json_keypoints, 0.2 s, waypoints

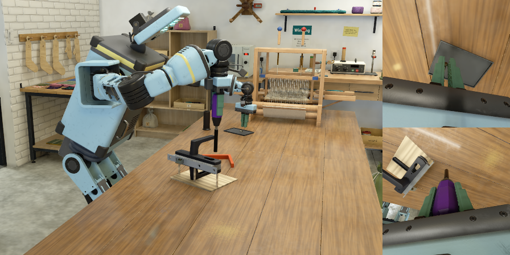R 531 -350 326, 0 0 -100, 50 -87 0, 34. L 515 579 57, -5 -3 -100, -94 34 4, 8. Base. Camera 797 -1804 637, -23 94 -24, 97 24 1
{"right": {"points": [531.1, -350.3, 446.2, 517.8, -327.2, 326.1, 544.5, -373.7, 326.2]}, "left": {"points": [520.9, 582.6, 176.5, 501.3, 583.3, 57.2, 527.9, 573.8, 56.2]}, "base": [0.0, 0.0, 0.000]}

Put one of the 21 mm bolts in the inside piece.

{"right": {"points": [531.0, -350.2, 447.2, 526.0, -341.7, 327.2, 536.0, -359.0, 327.3]}, "left": {"points": [520.1, 540.9, 190.0, 494.4, 534.4, 72.6, 513.2, 526.6, 70.7]}, "base": [0.0, -0.1, 0.000]}
